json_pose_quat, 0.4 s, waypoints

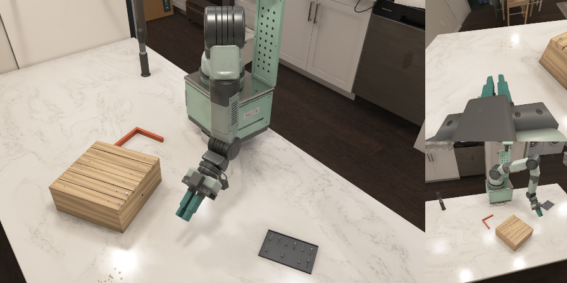R 402 313 108, 80 22 -55, 24 -97 -4, 12. Camera 762 914 913, -48 -62 -62, -79 61 0
{"arm": {"position": [0.402, 0.313, 0.108], "rotation": [0.075, -0.875, -0.099, -0.468], "gripper": 0.012}}

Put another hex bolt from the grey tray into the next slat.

{"arm": {"position": [0.290, 0.427, 0.073], "rotation": [0.090, -0.894, -0.160, -0.408]}}
